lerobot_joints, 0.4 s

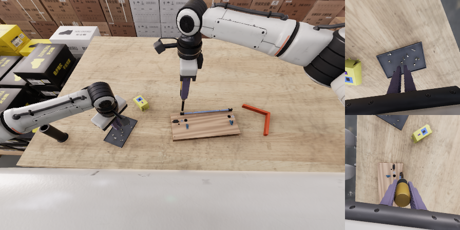R joints 85 15 -87 81 85 -91 -25, 498 -41 182, 0 0 -100, 100 0 0, 34. L joints 50 48 -74 109 50 -90 120, 417 259 32, 10 18 -98, -87 49 0, 9. Torso joints 400. Base. Camera 138 1 593, 52 1 -86, 1 -100 0
{"right_j1.pos": 85.0, "right_j2.pos": 15.3, "right_j3.pos": -87.3, "right_j4.pos": 80.6, "right_j5.pos": 84.9, "right_j6.pos": -90.7, "right_j7.pos": -24.8, "right_grip.pos": 27, "left_j1.pos": 49.6, "left_j2.pos": 48.0, "left_j3.pos": -74.2, "left_j4.pos": 109.2, "left_j5.pos": 49.9, "left_j6.pos": -90.3, "left_j7.pos": 120.1, "left_grip.pos": 7, "t1.pos": 399.8, "forward.pos": 0.0, "left.pos": 0.0, "turn_left.pos": 0.0}

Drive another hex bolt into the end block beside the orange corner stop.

{"right_j1.pos": 84.7, "right_j2.pos": 15.4, "right_j3.pos": -88.3, "right_j4.pos": 80.7, "right_j5.pos": 84.8, "right_j6.pos": -89.6, "right_j7.pos": -24.7, "right_grip.pos": 19, "left_j1.pos": 48.5, "left_j2.pos": 47.2, "left_j3.pos": -74.4, "left_j4.pos": 107.7, "left_j5.pos": 49.0, "left_j6.pos": -89.6, "left_j7.pos": 121.8, "left_grip.pos": 7, "t1.pos": 401.8, "forward.pos": 0.0, "left.pos": 0.0, "turn_left.pos": 0.0}
